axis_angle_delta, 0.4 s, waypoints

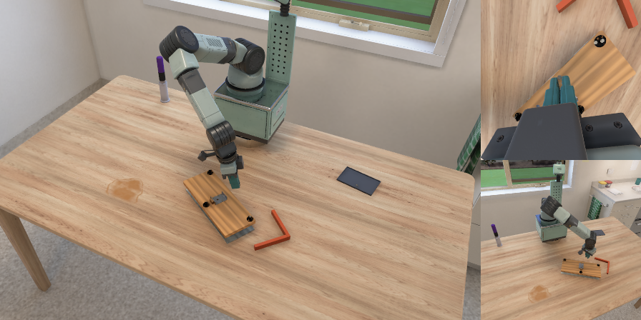R 440 146 138, -11 18 -98, 91 42 -2, 6. Camera 1369 608 1160, -68 -32 -66, -44 90 1

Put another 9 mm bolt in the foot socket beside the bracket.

position: 5.6 -7.5 -2.2; rotation: 0.76 0.31 -0.58 14.0; gripper: 0.4
